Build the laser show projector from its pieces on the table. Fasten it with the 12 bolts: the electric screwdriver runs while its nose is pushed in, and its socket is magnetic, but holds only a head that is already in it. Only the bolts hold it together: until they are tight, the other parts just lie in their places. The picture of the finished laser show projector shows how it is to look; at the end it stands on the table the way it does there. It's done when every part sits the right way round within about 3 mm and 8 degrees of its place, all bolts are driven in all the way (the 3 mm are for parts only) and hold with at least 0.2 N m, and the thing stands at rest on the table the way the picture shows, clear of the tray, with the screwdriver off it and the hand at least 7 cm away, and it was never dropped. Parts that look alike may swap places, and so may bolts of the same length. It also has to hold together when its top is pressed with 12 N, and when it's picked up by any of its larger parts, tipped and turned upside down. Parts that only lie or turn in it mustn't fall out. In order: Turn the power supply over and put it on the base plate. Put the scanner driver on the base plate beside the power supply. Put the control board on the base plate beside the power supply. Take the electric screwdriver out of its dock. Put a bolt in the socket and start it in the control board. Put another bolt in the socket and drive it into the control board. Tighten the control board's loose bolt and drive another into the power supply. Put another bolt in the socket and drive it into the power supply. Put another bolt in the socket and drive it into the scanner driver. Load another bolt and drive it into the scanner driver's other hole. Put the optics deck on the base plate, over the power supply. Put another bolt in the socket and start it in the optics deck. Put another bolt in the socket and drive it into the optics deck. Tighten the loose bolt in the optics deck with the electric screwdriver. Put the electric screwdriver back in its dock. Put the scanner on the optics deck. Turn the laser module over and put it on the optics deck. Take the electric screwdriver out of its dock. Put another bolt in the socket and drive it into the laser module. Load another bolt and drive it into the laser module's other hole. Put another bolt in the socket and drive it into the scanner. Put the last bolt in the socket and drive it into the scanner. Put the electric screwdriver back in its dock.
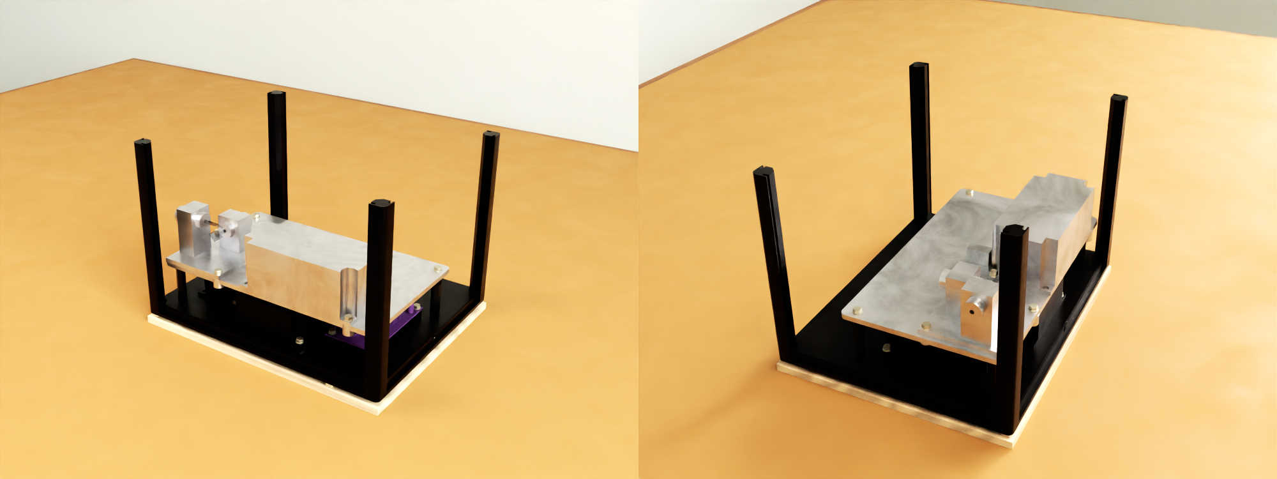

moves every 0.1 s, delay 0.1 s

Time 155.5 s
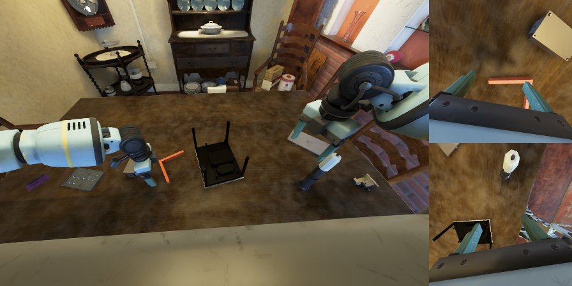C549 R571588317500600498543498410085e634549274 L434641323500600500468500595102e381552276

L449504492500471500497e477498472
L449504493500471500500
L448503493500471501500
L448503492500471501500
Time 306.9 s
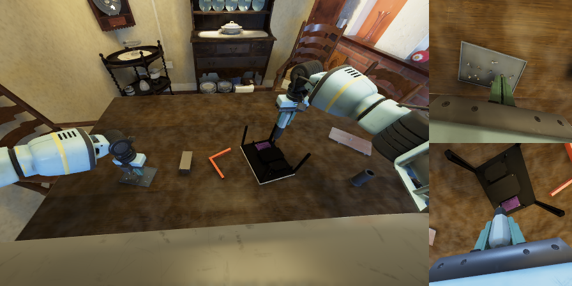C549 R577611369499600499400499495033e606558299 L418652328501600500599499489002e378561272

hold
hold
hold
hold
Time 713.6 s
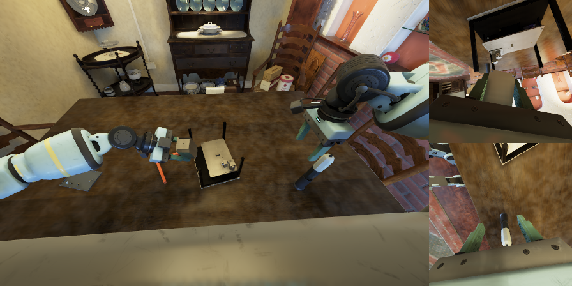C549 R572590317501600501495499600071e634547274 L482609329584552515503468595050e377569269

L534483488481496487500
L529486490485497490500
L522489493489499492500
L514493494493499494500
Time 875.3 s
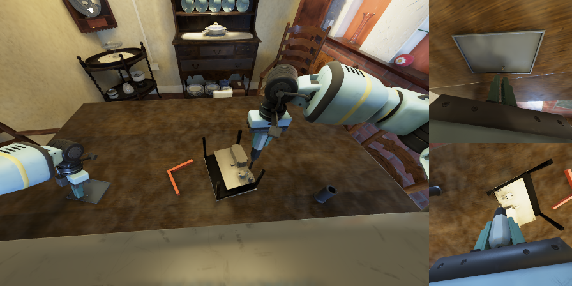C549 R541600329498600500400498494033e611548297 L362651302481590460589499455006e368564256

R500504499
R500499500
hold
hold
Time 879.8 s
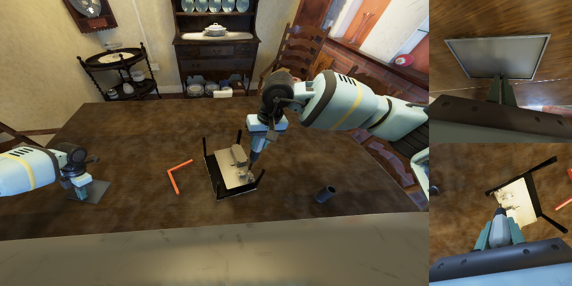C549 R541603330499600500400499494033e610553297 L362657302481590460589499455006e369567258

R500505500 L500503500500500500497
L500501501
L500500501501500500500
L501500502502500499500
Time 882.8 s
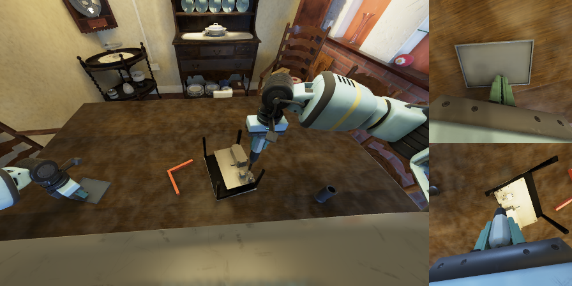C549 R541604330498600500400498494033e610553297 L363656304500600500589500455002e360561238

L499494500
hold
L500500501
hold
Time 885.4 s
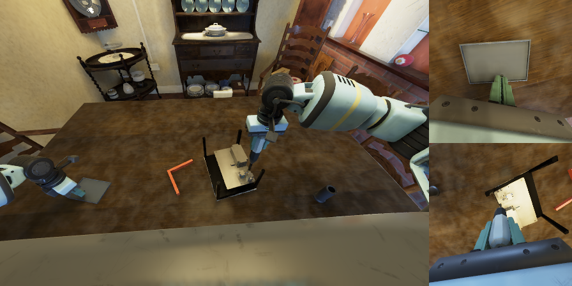C549 R541604330498600500400498494033e610553297 L363653304501600500589499455002e360559237

R500501501 L514498503501506495500
R500499500 L521498504501509493500
R500496499 L528497505501512491500
R500493499 L535496506502514489500e501499505
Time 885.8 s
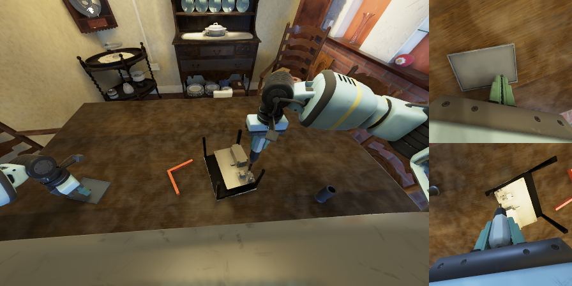C549 R541603330499600500400499494033e610553297 L370652305509600500583493445002e360560237

R501487499 L543496507504517487500
R501481499 L548497508505519485500
R501480500 L549497507506519485500
R501479501 L548496507508519485500
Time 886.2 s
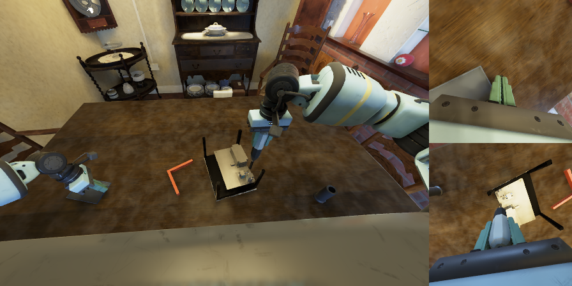C549 R541598329498600500400498494033e610551297 L389650308529596502563482424002e360561240

R500476501 L549495506509519485500
R500474500 L550494505509518485500
R497474500 L548494505510517485500
R493477499500500501500 L546494506511517485500e506509510
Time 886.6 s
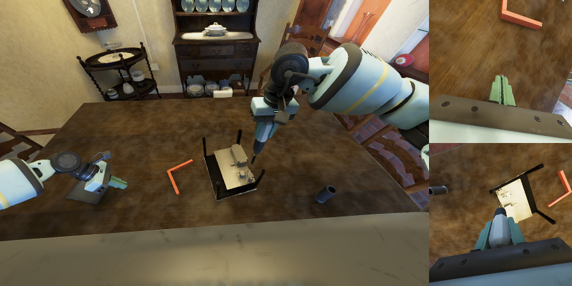C549 R541587329498600500400498494033e610546298 L410647311550587503535483408002e362564243

R488481498500500503500 L541496506511515487500
R483485497500500505500 L537497506510512489500
R477491497499500506500 L531498504509509490500
R472496496499500507500 L524497504507507492500
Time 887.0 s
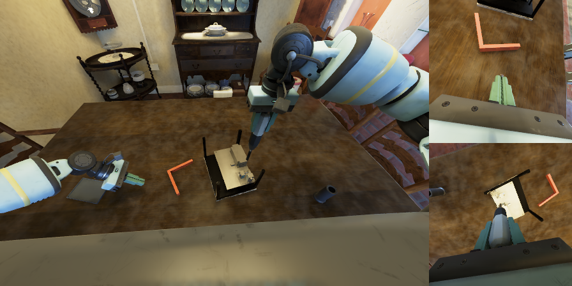C549 R535580328493600500400493494033e607543299 L428645314566575504513494401002e365569247

R467501495500500508500e487502507 L516499503505505495500
R464504494500500508500 L509499503503503497500
R462506493499500509500 L504500501
R461507494499500509500
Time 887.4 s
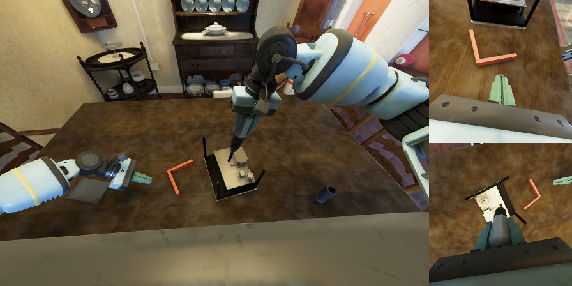C549 R520581326482598499402481494033e601544302 L434645315571570504506500400002e367572249

R463508493500500509500
R464508492500500510500
R464508492499500510500
R462508494499500509500
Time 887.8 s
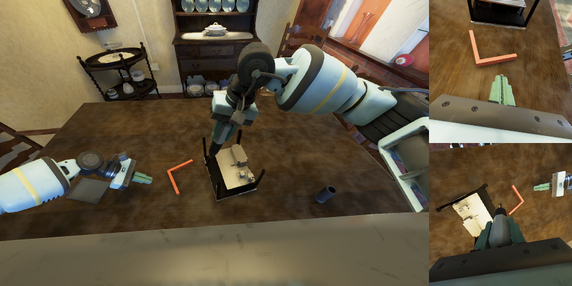C549 R504585323468595498406468495033e594550305 L434645315571570504506500400002e367573249

R461509495500500509500 L500500500
R462511495500500509500
R463512493499500510500
R464512492499500509500e483514502
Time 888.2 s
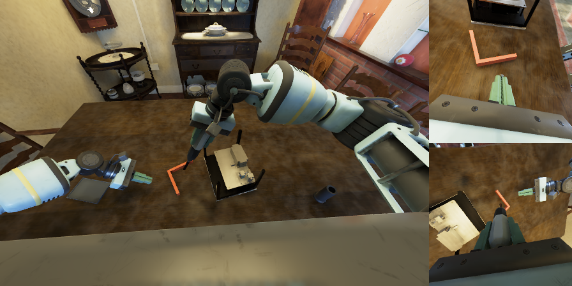C549 R487590320456590497411455495033e586556307 L434645315571570504506500400002e367573249

R466512494500500508500
R467512496500500508500
R471514496499500506500
R476512497500500505500
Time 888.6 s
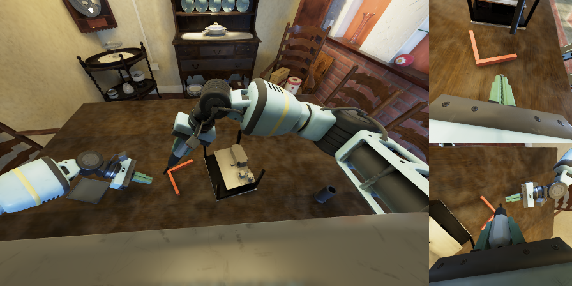C549 R472596318445584496416445495033e577562308 L434645315571570504506500400002e367573249

R482511497500500504500
R489509498
R494506499
R497502500
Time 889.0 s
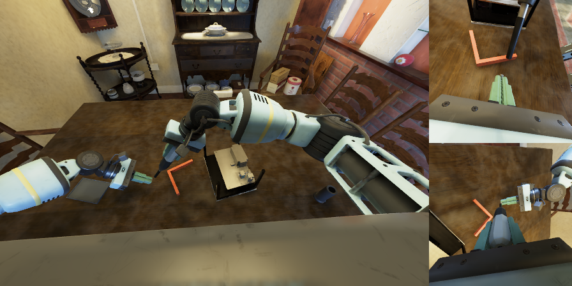C549 R465601317442582496418442496033e572567307 L434645315571570504506500400002e367573249

R499500500500500501500
hold
hold
R500498500
hold
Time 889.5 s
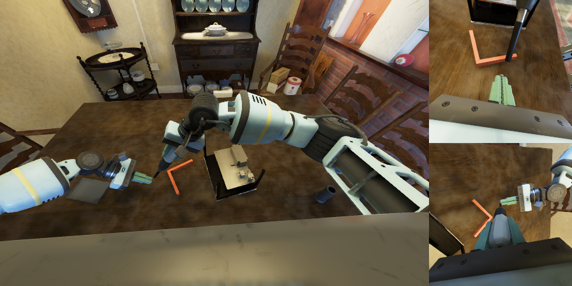C549 R464601317442581496419442496033e571567307 L434645315571570504506500400002e367573249

hold
hold
hold
hold
hold
R500499500
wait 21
R499500500
R497502500
R494506500
R492509500
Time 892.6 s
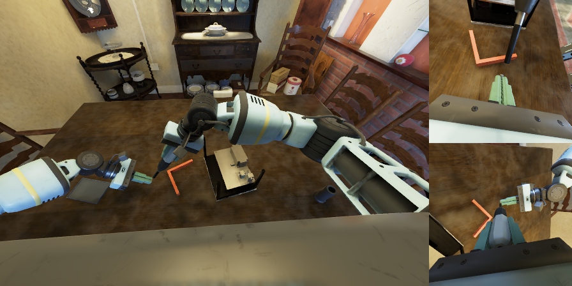C549 R463602317442581496419442496033e570567307 L434645315571570504506500400002e367573249

R493509500
R493508500
R495506500
R496504500 L500499500
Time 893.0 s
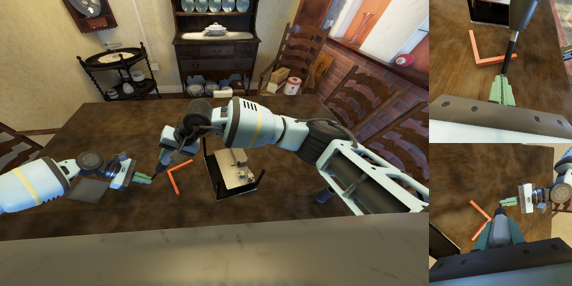C549 R460607317442581496419442496033e567569307 L434645315571570504506500400002e367573249

R497503500
R498504500
R498504499
R498504499
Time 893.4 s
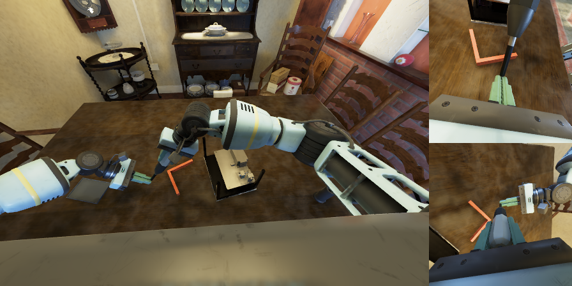C549 R459608317442581496419442496033e566570307 L434645315571571504506499400002e367573249

R497503499
R497504499 L502497500
hold
R498503499
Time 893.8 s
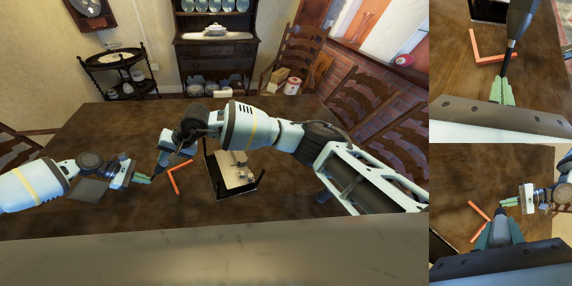C549 R458609317442581496419442495033e565571307 L434645315571571504506499400001e367572249

hold
hold
R500499499 L503497501501500499500
R501497500
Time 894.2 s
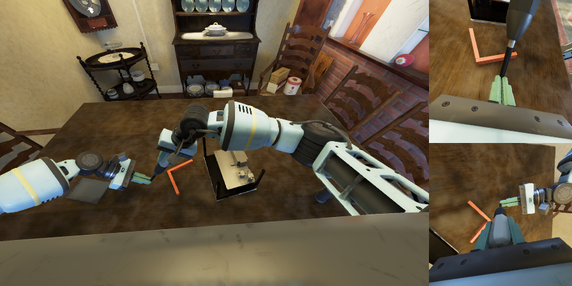C549 R458609317442582496419442495033e565571307 L434645315570571504506499400002e367572249

R501497500
R500498499
R500498499
hold
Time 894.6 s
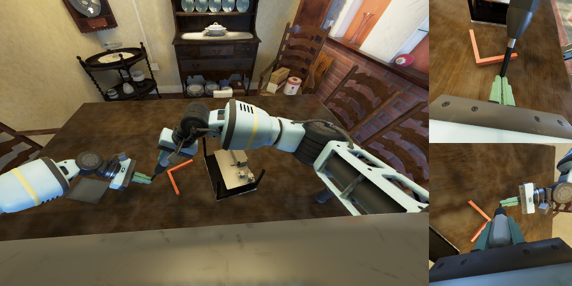C549 R459608317442582497418442496033e566570307 L434645315571570504506500400001e367572249

hold
hold
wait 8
L501500500500500500523
hold
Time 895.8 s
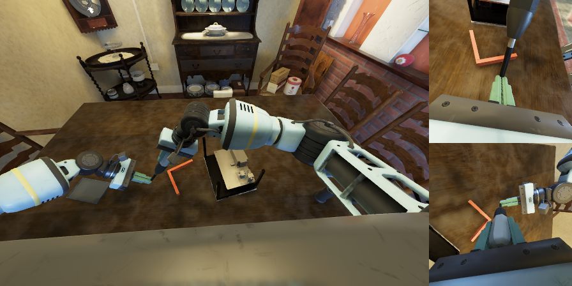C549 R459608317443582497418442496033e566570307 L434645315571570504506500400001e367572249

hold
hold
hold
hold
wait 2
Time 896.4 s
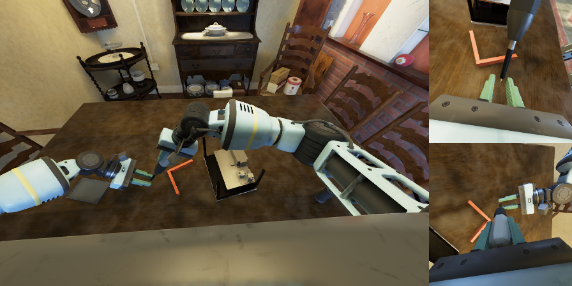C549 R459608317442581496419442496033e566570307 L434645315571570504506500400024e367572249

hold
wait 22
L500501499
R501498500 L499502499
R503496500 L497503499
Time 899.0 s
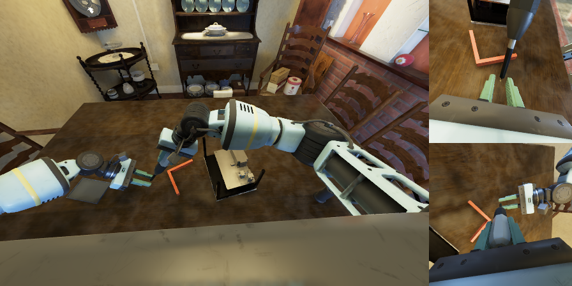C549 R459608317442581496419442496033e566570307 L434645315571570504506500400024e367573249

R506492500 L494501500500500502500
R510489500500500500500 L493496499500500504500
R516487500500500498500 L492488497500500507500
R522486500500500496500 L491479495499500511500
